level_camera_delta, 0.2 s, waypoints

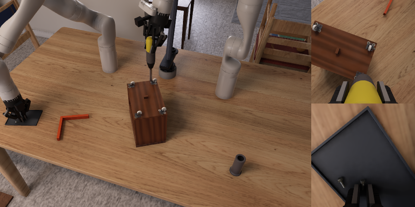R -621 939 831, 0 100 0, 61 0 79, 9. L -18 594 905, -27 95 -16, -53 -1 85, 37. Camera 967, 0 71 70, 100 -1 0

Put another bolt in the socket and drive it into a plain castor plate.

R500502500500500500495 L500502500500500500489
